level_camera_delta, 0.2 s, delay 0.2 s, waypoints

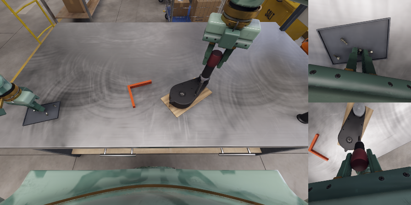R 185 263 301, 0 100 0, 94 0 -34, 34. L -542 504 257, 0 100 1, -99 0 12, 13. Base. Head 0 60. Camera 1283, 0 87 50, 100 0 0

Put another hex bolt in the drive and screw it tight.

R500500500499500500491 L500500500500499500500 B500500500 E499499
